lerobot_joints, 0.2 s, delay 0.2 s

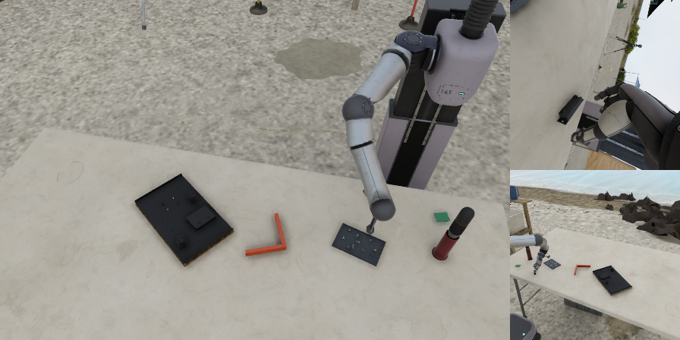R joints 81 32 53 71 127 96 -32, 350 -159 48, -50 51 -70, -72 -70 0, 48, tips 13 -2 105, 13 80 105, 5 37 63, -8 34 55. Torso joints 819. Base. Camera 1227 -378 1125, -64 -15 -76, -22 98 -1
{"j1.pos": 80.7, "j2.pos": 32.3, "j3.pos": 53.1, "j4.pos": 71.3, "j5.pos": 127.0, "j6.pos": 95.9, "j7.pos": -31.8, "grip.pos": 60, "thumb_x.pos": 12.6, "thumb_y.pos": -2.4, "thumb_z.pos": 104.5, "index_x.pos": 12.7, "index_y.pos": 80.2, "index_z.pos": 105.2, "middle_x.pos": 5.1, "middle_y.pos": 36.7, "middle_z.pos": 62.6, "ring_x.pos": -8.0, "ring_y.pos": 33.8, "ring_z.pos": 55.4, "t1.pos": 819.5, "forward.pos": 0.0, "left.pos": 0.0, "turn_left.pos": 0.0}

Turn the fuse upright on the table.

{"j1.pos": 77.0, "j2.pos": 29.7, "j3.pos": 52.7, "j4.pos": 66.6, "j5.pos": 126.0, "j6.pos": 94.8, "j7.pos": -34.5, "grip.pos": 60, "thumb_x.pos": 12.6, "thumb_y.pos": -2.3, "thumb_z.pos": 104.6, "index_x.pos": 12.7, "index_y.pos": 80.4, "index_z.pos": 105.2, "middle_x.pos": 5.1, "middle_y.pos": 36.9, "middle_z.pos": 62.1, "ring_x.pos": -8.2, "ring_y.pos": 33.8, "ring_z.pos": 55.7, "t1.pos": 819.5, "forward.pos": -0.1, "left.pos": 0.1, "turn_left.pos": 0.0}
